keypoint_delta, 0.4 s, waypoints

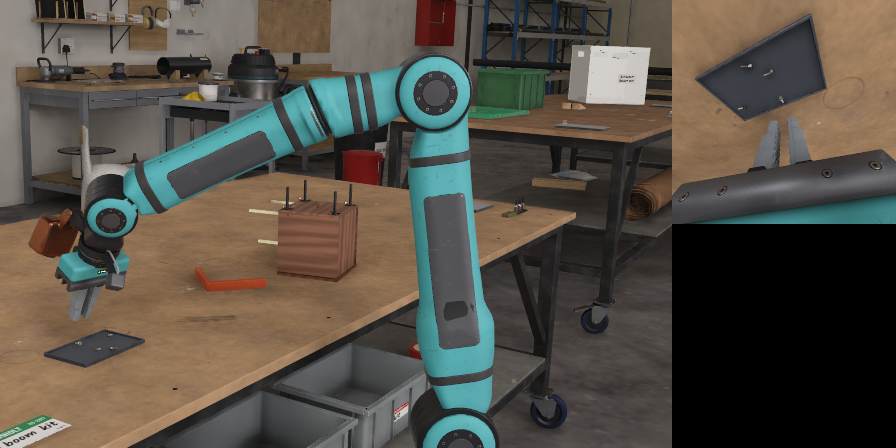R -430 489 1474, -33 90 28, -65 0 -76, 12. Base. Camera 555, 1 21 98, 100 -3 0

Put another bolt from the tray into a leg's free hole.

R539564475425433546429433543 B500500500
